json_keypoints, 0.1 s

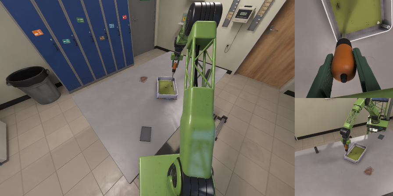R 976 -166 204, 0 0 -100, 18 98 0, 36. Base. Head -4 46. Camera 20 189 745, 69 -5 -72, -7 -100 0
{"arm": {"points": [975.1, -166.3, 324.1, 970.5, -193.3, 204.0, 980.7, -138.6, 204.2]}, "base": [0.0, 0.0, 0.000], "head": [-0.069, 0.803]}

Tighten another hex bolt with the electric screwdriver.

{"arm": {"points": [975.5, -166.4, 321.5, 973.8, -176.0, 201.5, 977.4, -156.3, 201.5]}, "base": [0.1, -0.1, 0.000]}
